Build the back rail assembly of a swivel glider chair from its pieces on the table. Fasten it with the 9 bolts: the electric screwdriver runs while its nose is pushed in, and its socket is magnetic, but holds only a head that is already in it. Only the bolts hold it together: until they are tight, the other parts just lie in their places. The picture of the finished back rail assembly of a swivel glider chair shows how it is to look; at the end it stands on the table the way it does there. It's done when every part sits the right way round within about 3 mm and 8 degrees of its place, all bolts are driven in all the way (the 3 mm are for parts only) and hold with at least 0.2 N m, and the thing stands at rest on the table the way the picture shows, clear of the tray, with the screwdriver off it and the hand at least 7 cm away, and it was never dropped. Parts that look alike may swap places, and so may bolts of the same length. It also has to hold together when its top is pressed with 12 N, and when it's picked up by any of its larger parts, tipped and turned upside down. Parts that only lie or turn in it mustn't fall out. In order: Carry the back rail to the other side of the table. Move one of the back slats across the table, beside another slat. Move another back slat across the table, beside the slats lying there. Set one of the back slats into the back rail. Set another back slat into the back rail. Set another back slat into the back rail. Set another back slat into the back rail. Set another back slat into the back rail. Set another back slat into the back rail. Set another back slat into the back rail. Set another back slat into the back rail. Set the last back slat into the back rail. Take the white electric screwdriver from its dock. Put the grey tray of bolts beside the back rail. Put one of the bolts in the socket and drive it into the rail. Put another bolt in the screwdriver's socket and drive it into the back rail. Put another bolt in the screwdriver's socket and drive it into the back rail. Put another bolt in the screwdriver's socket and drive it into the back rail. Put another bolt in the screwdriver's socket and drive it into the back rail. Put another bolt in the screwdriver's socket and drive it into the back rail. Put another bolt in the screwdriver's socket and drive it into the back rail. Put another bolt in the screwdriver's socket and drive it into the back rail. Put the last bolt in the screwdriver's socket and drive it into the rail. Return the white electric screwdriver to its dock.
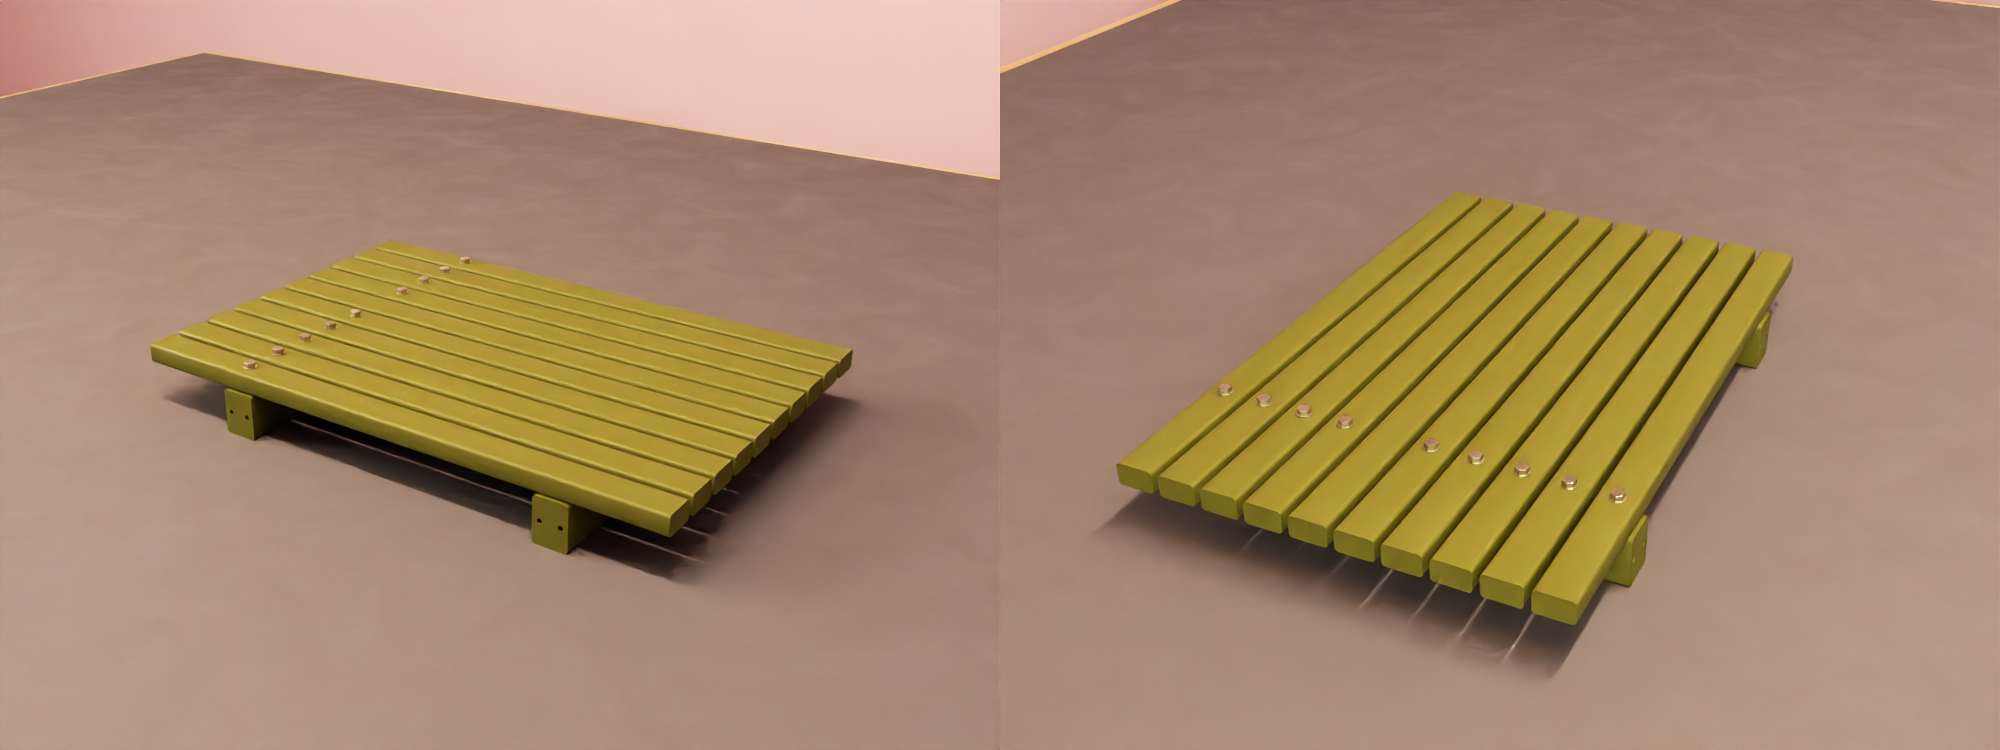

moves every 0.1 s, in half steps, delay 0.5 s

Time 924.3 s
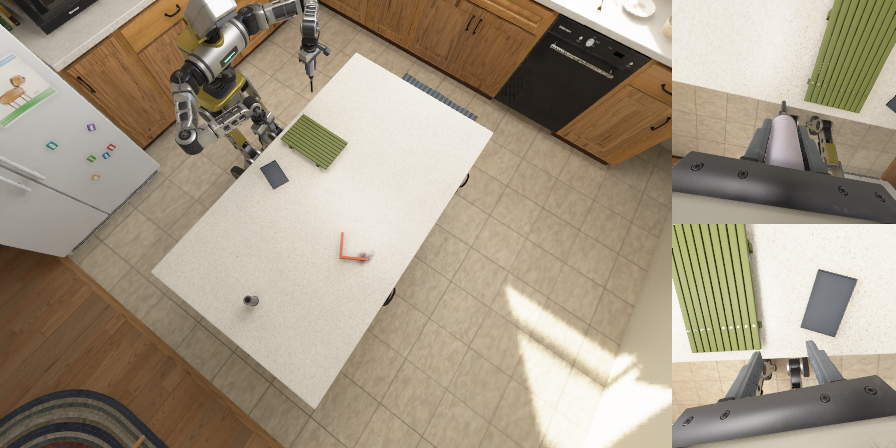C573 R428803453518598497455505411060e361749411 L476777529500600500441500419034e474742598

hold
hold
hold
hold
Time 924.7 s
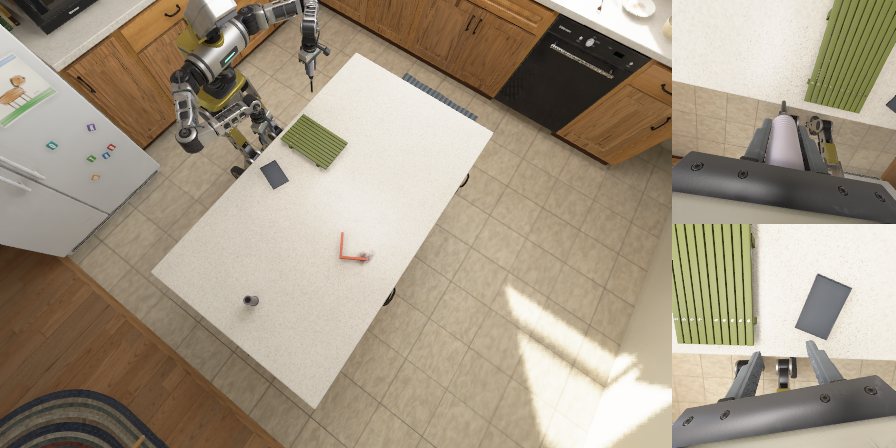C573 R427802453516598493462500407060e362747411 L476777529500600500441500419034e474742598

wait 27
R499500499 L500498497 B500500497
R494500497500502500500 L499498493499502499500 B500500491
R489500491500504500500 L497498486 B500500484
R483500488500504500500 L497498480500504500500 B500500477
R483500488500506500500 L498498477500506500500 B500500471
R483500488500506500500 L495498477500506500500 B500500465
R482500490500504500500 L496498479500506500500 B500500460
R482500490500504500500 L496498479500506500500 B500500454
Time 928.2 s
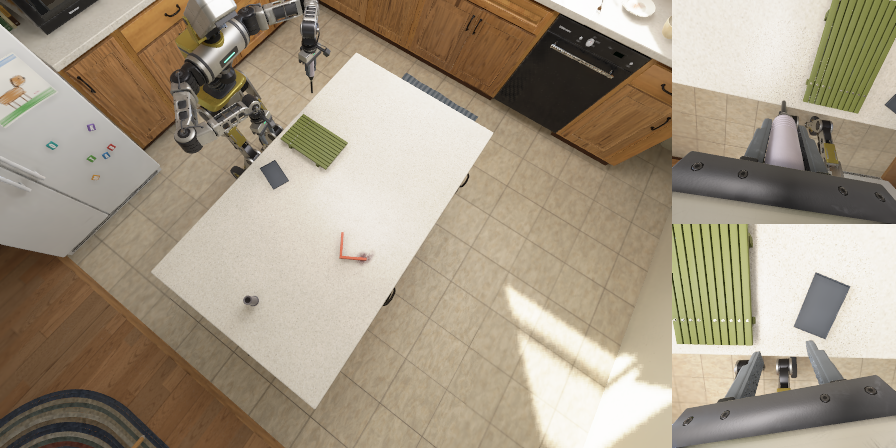C573 R425802452516598493460500408060e360747411 L476777527500600499439499420034e475742596

R483500491500506500500 L495498480500506500500 B500500448
R482500493500506500500 L492498480 B500500443
R482500495500504500500 L492498483500504500500 B500500439
R485500496500504500500 L492498486499506499500 B500500435
